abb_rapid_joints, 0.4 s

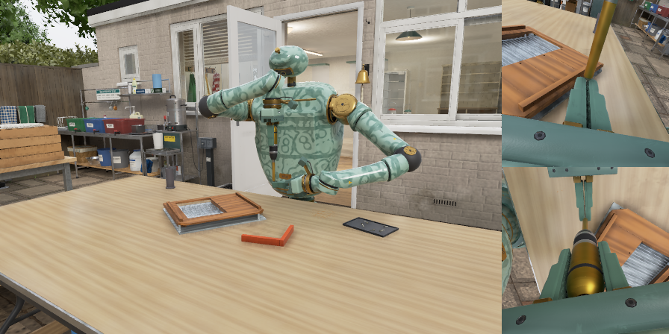R joints 104 -2 -74 97 -134 133 131, 378 75 1031, 0 1 -100, 98 18 0, 31. L joints 35 57 -56 114 151 -46 98, 378 86 872, 0 -99 -15, -100 0 1, 1. Torso joints 259. Base. Camera 1456 730 1182, -80 -56 -19, -57 82 -2
T_ROB_R: MoveAbsJ [103.9,-1.8,-74.0,97.4,-134.1,133.2,130.9], vmax, fine, tool0;
T_ROB_R: g_MoveTo 30.6;
T_ROB_L: MoveAbsJ [34.8,57.4,-55.7,114.5,151.1,-46.1,97.5], vmax, fine, tool0;
T_ROB_L: g_MoveTo 1.5;
Set_torso [258.9];
Set_base [0.0,0.0,0.0];

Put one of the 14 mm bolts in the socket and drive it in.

T_ROB_R: MoveAbsJ [104.2,-1.8,-74.2,97.4,-134.0,133.3,130.9], vmax, fine, tool0;
T_ROB_R: g_MoveTo 17.6;
T_ROB_L: MoveAbsJ [34.6,57.3,-55.3,114.6,151.7,-46.2,97.2], vmax, fine, tool0;
T_ROB_L: g_MoveTo 0.2;
Set_base [-0.1,-0.2,0.0];
